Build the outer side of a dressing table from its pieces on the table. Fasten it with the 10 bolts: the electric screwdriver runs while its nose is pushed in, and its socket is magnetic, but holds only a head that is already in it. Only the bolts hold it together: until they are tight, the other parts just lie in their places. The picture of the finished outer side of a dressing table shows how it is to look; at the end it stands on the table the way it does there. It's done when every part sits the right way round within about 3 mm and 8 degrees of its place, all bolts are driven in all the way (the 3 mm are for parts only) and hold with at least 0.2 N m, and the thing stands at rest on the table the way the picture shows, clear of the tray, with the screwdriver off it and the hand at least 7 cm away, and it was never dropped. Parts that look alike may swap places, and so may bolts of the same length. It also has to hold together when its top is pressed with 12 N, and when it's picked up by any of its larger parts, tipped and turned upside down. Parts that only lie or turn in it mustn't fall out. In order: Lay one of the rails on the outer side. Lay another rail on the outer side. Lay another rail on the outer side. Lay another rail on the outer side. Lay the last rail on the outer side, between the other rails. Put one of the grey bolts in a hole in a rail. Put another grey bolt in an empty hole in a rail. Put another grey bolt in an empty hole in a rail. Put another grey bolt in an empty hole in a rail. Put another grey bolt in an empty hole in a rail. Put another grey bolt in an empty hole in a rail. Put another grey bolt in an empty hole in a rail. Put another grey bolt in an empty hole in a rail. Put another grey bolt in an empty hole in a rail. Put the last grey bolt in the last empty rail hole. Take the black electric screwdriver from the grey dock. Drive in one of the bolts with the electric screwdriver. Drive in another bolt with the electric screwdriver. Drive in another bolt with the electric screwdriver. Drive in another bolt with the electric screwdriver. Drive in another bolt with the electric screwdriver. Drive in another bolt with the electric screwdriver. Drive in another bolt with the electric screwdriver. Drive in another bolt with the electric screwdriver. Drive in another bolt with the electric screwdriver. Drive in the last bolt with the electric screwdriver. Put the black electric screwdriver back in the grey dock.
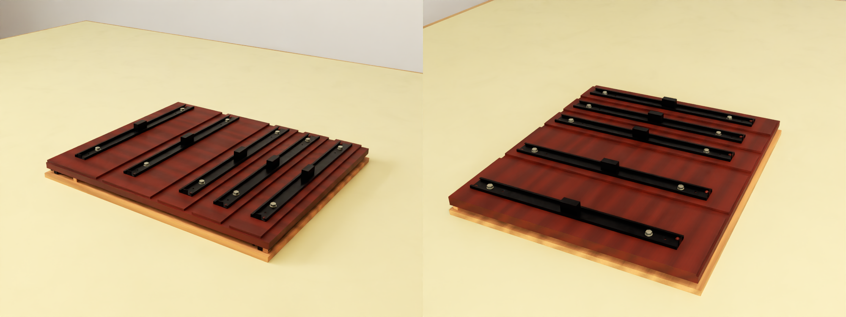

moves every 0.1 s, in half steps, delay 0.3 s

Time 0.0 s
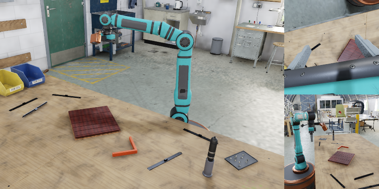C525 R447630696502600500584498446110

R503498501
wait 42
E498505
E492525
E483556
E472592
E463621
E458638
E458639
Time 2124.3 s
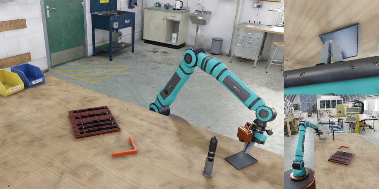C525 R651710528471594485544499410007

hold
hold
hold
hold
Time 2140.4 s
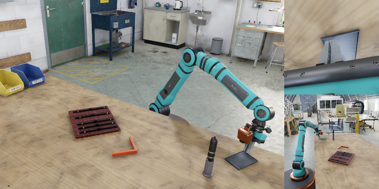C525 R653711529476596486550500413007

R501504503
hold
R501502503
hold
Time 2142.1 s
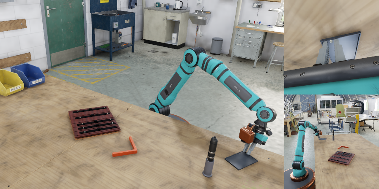C525 R653713529468593481550499413015

R503490504486500524503
R501494503490500517503
R501494503493500512497
R500496504496500507500
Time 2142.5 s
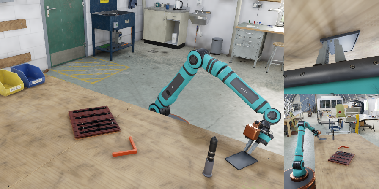C525 R654711529446579469549499413015

R500496504495500504500
hold
hold
hold
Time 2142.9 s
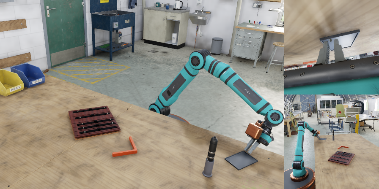C525 R654711529440572465549499413013

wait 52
R499498502
R498500503500504500500
R498502503502508501503
R497502501
R497500501500504500497
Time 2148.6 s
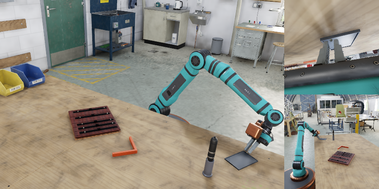C525 R654711529439571464549498413013

R499500502
hold
R501498503
hold
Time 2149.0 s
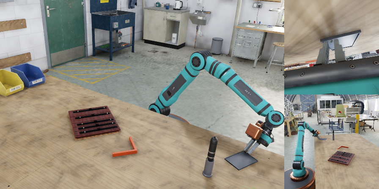C525 R654712529438571467546499411011

R499496502
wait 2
R499496502500500500497
hold
R499496502500500500497
hold
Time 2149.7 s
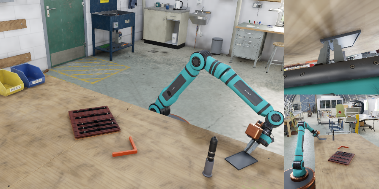C525 R654712529438571467546499411011

hold
R501498503499500502507
hold
hold
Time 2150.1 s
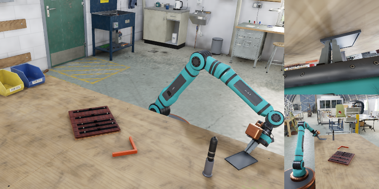C525 R653712529438571467546499411005

hold
hold
hold
hold
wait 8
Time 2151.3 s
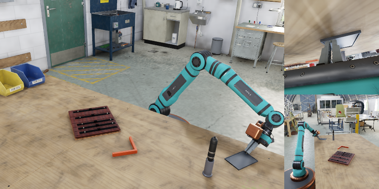C525 R654712529437570467546499411006

R499496502
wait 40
R499492502
R498472499
R492448498501498498500
R469430504502492496500
R441426514504484493500
R407440525505476491500
R385458531507470488500
